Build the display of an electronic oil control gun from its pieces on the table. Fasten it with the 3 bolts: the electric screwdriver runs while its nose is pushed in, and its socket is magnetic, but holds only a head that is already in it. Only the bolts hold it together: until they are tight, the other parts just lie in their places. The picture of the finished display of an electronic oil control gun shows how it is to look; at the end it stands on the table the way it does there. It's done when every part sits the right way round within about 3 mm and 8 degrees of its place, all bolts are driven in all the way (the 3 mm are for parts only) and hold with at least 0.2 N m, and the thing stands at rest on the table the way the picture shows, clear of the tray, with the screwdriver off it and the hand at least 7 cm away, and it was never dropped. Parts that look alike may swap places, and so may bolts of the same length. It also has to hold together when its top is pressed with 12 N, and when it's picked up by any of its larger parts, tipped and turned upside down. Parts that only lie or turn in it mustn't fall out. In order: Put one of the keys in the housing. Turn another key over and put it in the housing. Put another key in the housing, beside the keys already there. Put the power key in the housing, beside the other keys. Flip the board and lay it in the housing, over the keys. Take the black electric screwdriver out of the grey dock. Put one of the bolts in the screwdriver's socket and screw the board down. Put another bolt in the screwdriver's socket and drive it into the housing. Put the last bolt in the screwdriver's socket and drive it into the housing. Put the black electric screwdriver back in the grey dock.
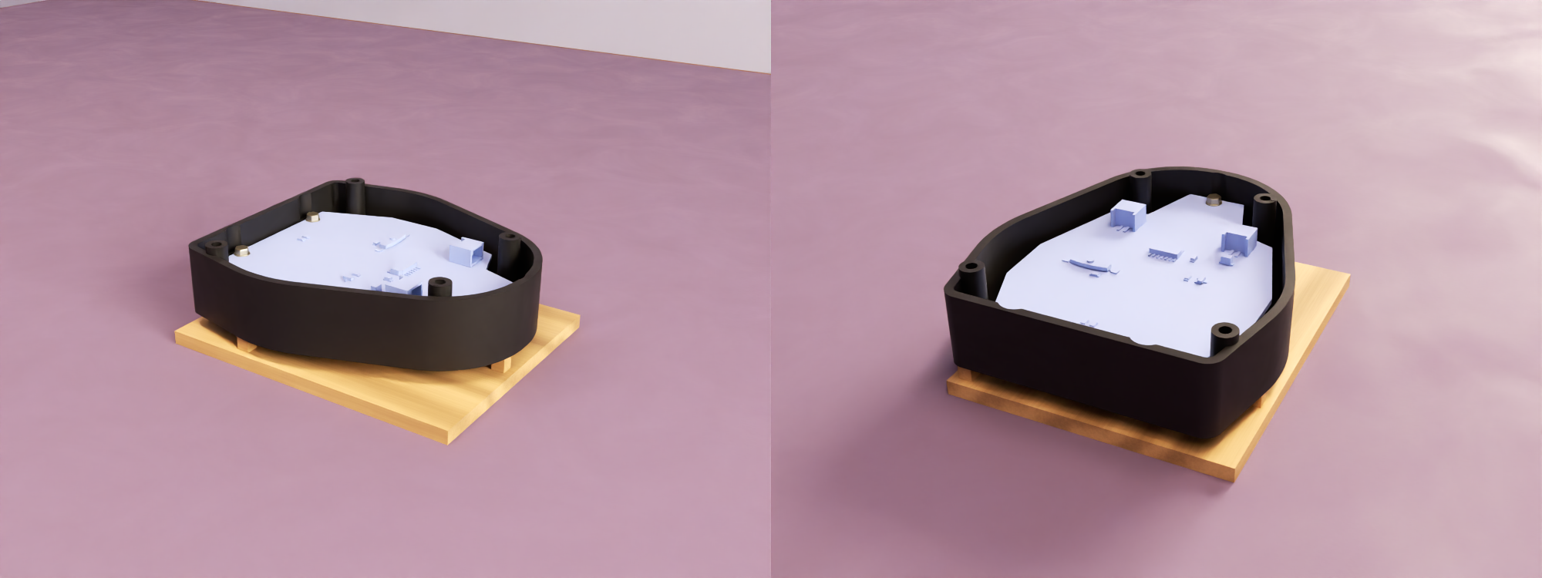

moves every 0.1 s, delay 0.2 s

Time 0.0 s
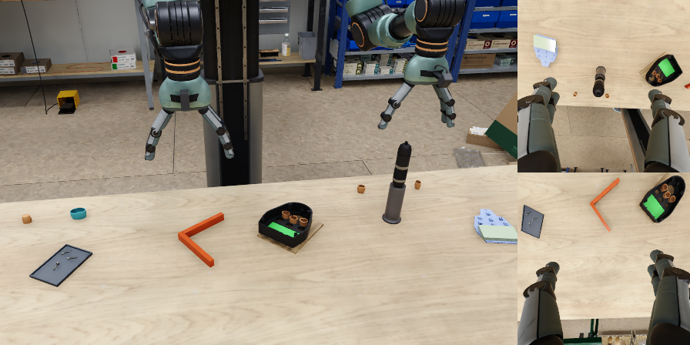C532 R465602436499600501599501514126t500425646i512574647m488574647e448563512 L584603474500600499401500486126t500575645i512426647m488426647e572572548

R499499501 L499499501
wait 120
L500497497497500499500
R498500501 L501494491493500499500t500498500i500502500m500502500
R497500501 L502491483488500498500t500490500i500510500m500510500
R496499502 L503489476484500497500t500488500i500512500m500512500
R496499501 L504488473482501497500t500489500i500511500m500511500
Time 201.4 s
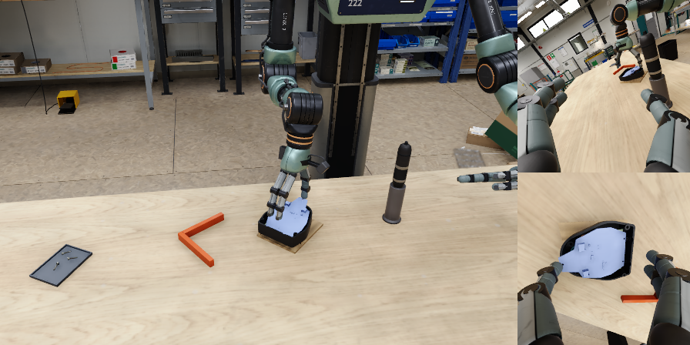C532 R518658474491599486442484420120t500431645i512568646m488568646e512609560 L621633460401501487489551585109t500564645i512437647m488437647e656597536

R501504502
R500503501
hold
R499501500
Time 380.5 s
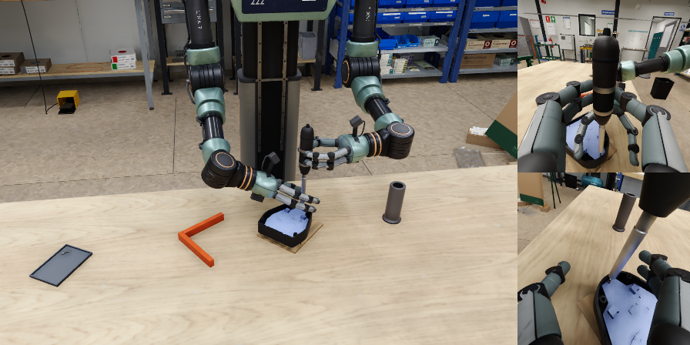C532 R527664490590541514525477406099t500441646i512558647m488558647e461609554 L528630485403503477477500597024t500521645i512479645m488480646e573610575

hold
hold
hold
hold
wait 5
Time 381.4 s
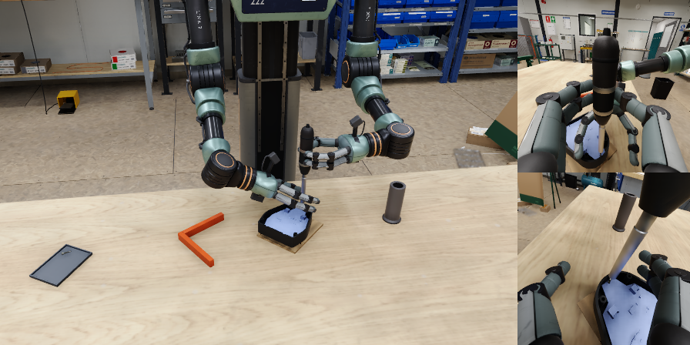C532 R527664490590541514525477406099t500441646i512558647m488558647e461609554 L528630485403503477477500597024t500521645i512479645m488480646e573610575

hold
hold
hold
hold
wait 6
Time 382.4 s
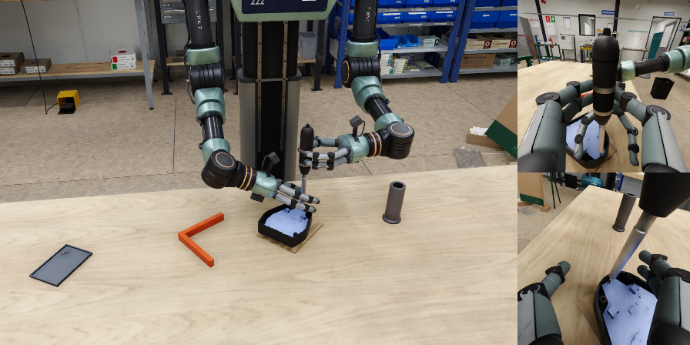C532 R527664490590541514525477406099t500441646i512558647m488558647e461609554 L528630485403503477477500597024t500521645i512479645m488480646e573610575

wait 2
R499501501 L499501501
R499504501e500504498 L499503501e500504499
L500503501
R500500500 L500500501
R500499501
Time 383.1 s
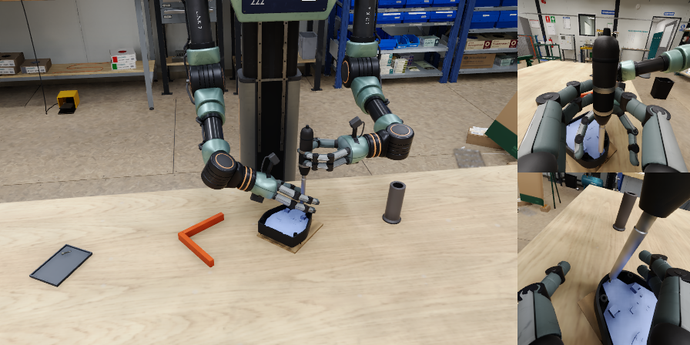C532 R526665490590541514525477406099t500441646i512558647m488558647e461610554 L528631485403503477477500597024t500521645i512479645m488480646e573611575

hold
hold
hold
hold
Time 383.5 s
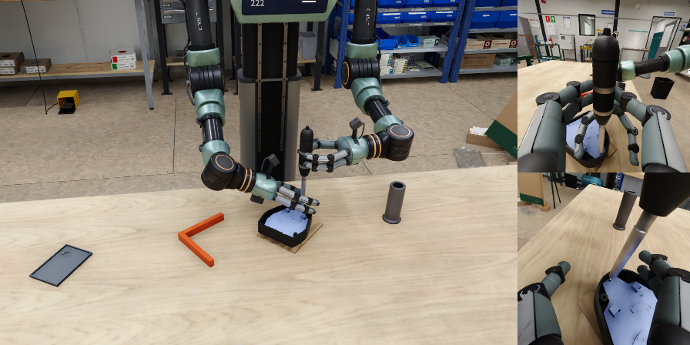C532 R526666490590541514525477406099t500441646i512558647m488558647e461610554 L528632485403503477477500597024t500521645i512479645m488480646e573611575

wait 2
R496496501 L500501501
R488490500 L499504502
R482483499502500498500 L499505502
R481476497504501495500t500501500m500499500 L499504501
R484471495507502492500t500510500i500492500m500491500
R487467494509503488500t500512500i500489500m500488500 L500500501
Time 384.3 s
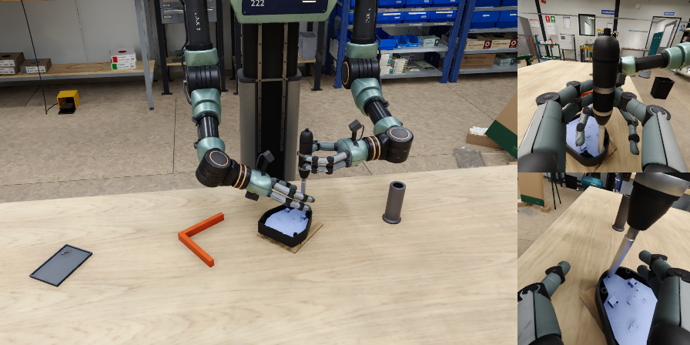C532 R522662489590540514525478406099t500441646i512558647m488558647e458611555 L528633486403503477477499597024t500521645i512479645m488480646e573611575

R489465493511504486500i500489500m500488500 L500501501
R490465493512504485500t500505500i500489500m500488500
R491465493511503486500t500503500i500488500m500488500 L500502501
R493463492511503486500t500504500i500488500m500490500
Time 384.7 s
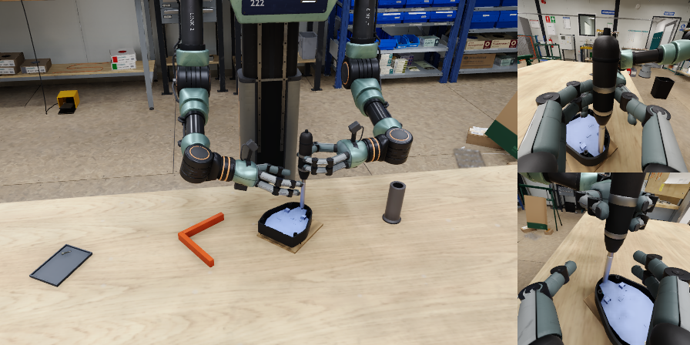C532 R516648486596524514518487402079t500452646i512548647m488547647e451611554 L527634485403503477477500597024t500521645i512479645m488480646e573611574

R500465495509503488500t500507500i500495500m500495500 L501502501
R507468500506502493500t500508500i500496500m500497500 Li500521492
R511473503503501496500t500500499 L501502502
R510479504t500502499i500495499m500495499 L500502502
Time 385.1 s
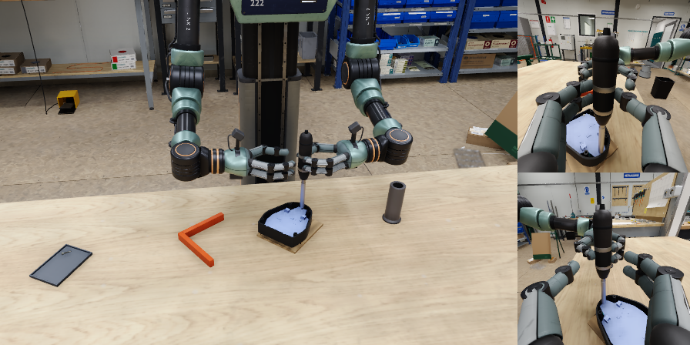C532 R514633483599503512512499401062t500457646i512536647m488536647e448610553 L527634485403502477477500597024t500521645i512479645m488480646e573611574

R507488503t500504499i500494499m500495499
L500503501
R500499500t500505500
Rt500502501i500504501m500503501
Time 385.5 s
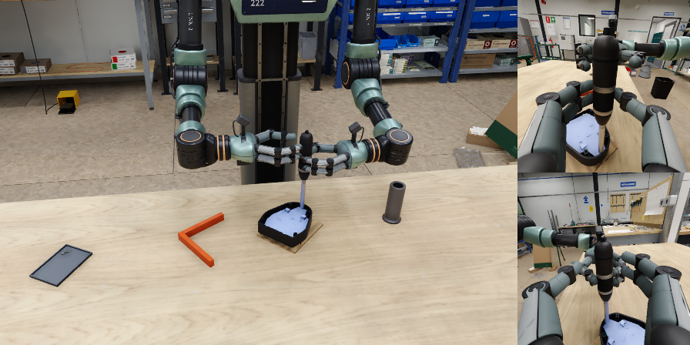C532 R518624484599499511511502401054t500461645i512532646m488532646e450611555 L528634485403502477477500597024t500521645i512479645m488480646e573611574

hold
hold
hold
hold
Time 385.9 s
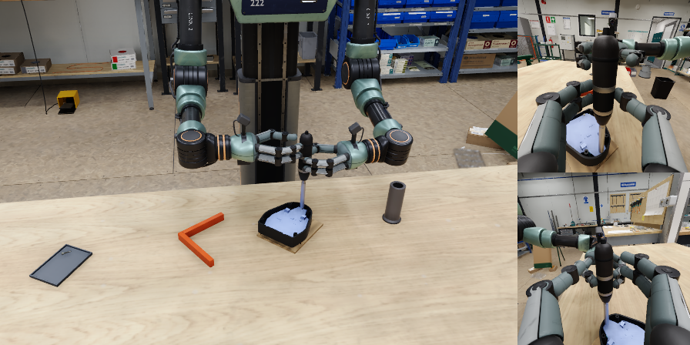C532 R518624484599499511511502401051t500465646i512533647m488532646e450611555 L527635485403502477477500597024t500521645i512479645m488480646e573611574

hold
hold
hold
hold
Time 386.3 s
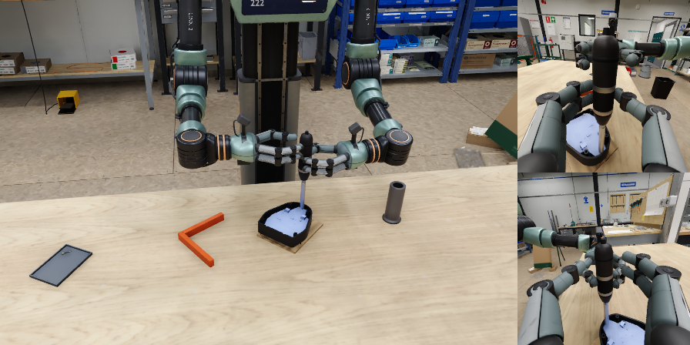C532 R518624484599499511511502401052t500465646i512534647m488533647e450611555 L528635485403502477477500597024t500521645i512479645m488480646e573611574

hold
hold
R504499501
R509498502
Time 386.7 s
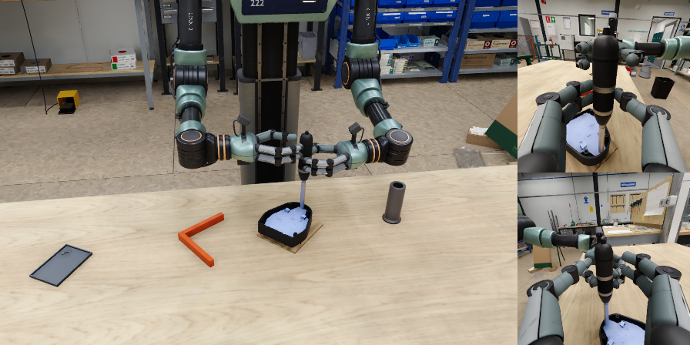C532 R518624484599499511511502401052t500465646i512534647m488533647e450611555 L528635485403502477477500597024t500521645i512479645m488480646e573611574

R513497502
R514497502
R510497502
R504498501
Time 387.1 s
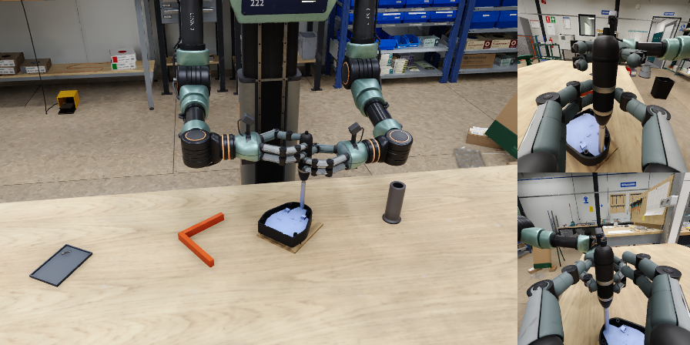C532 R521623484599499511511502401052t500465646i512534647m488533647e453611556 L527635485403502477477500597024t500521645i512479645m488480646e573611574

hold
hold
Rt500506500i500494500m500495500
hold
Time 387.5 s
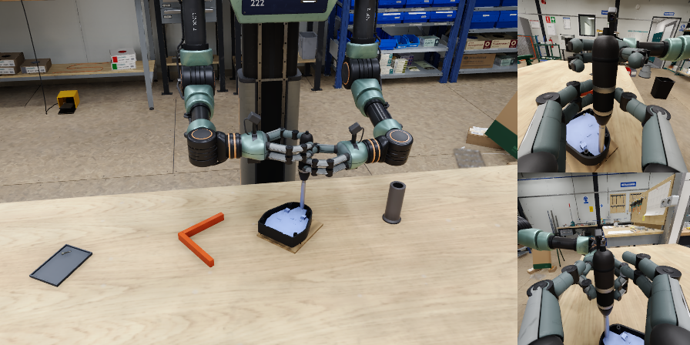C532 R524623485599499511511502401052t500465646i512534647m488533647e455611556 L528635485403502477477500597024t500521645i512479645m488480646e573611574

Rt500506500m500495500
Rt500506500i500494500m500495500
Rt500506500i500494500m500495500
Rt500506500i500494500m500495500
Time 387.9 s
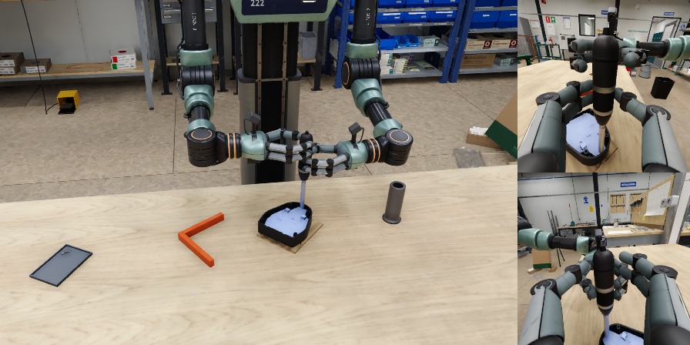C532 R524623485599499511511502401042t500470646i512529647m488529647e455611556 L528635485403502477477500597024t500521645i512479645m488480646e573611574

Rt500506500i500494500m500495500
Rt500506500i500494500m500495500
Rt500501499i500499499m500495500 L500502502
Rt500508497i500494498m500495499
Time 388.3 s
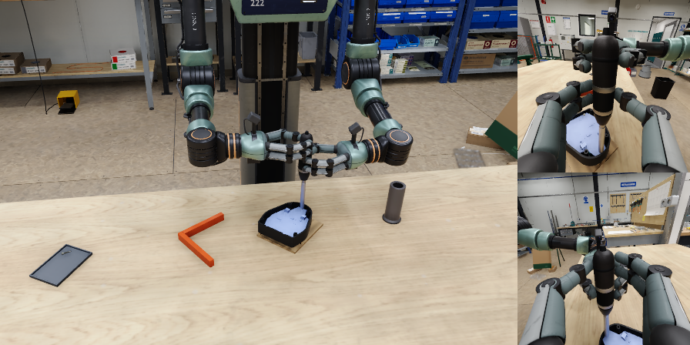C532 R524623485599499511511502401029t500477646i512523647m488524647e455611556 L528635485403502477477500597024t500521645i512479645m488480646e573611574

Rt500519492i500485495m500487496
Rt500530487i500478492m500480492
Rt500531485i500476491m500478491
Rm500478491
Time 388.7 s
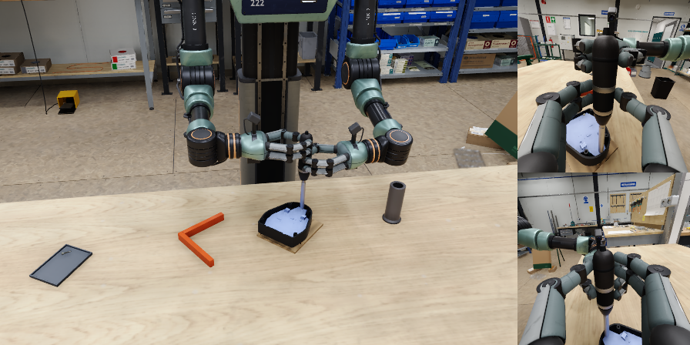C532 R524623485599499511511502401026t500478646i512521647m488521647e455611556 L527635485403502477477500597024t500521645i512479645m488480646e573611574

Ri500476490
hold
hold
hold
